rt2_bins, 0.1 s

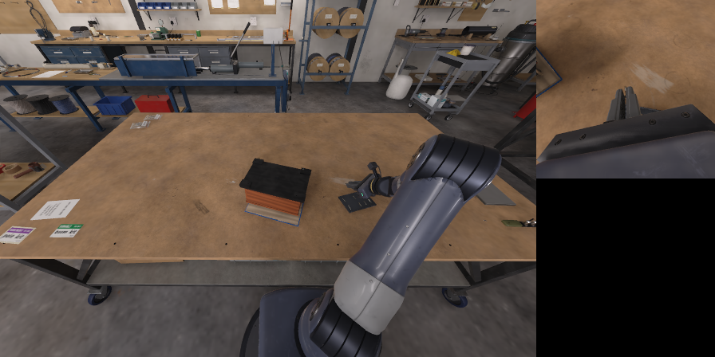R 579 -227 91, 67 34 -66, 61 -76 22, 6. Base. Head 0 45. Camera 22 152 698, 70 0 -71, 0 -100 0

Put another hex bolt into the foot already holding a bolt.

0 131 134 139 116 120 147 255 128 128 128 128 128
